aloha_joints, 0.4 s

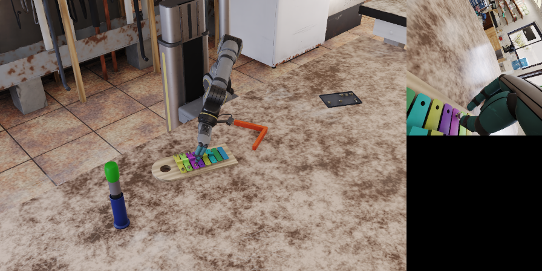R joints 11 26 -42 83 -3 29 1, 436 -428 50, -14 -35 -93, 68 -71 17, 4, tips 12 27 104, 13 51 105, 5 37 62. Torso joints 261. Base. Camera 1349 -1155 967, -63 52 -58, 65 76 -3
[0.189, 0.455, -0.741, 1.451, -0.056, 0.511, 0.015, 0.05, 0.012, 0.027, 0.104, 0.013, 0.051, 0.105, 0.005, 0.037, 0.062, 0.261, 0.000, 0.000, 0.000]

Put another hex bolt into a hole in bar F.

[-0.040, 0.198, -0.759, 1.657, -0.230, 0.520, 0.011, 0.05, 0.012, 0.027, 0.104, 0.013, 0.051, 0.105, 0.005, 0.037, 0.062, 0.261, 0.000, 0.000, 0.000]
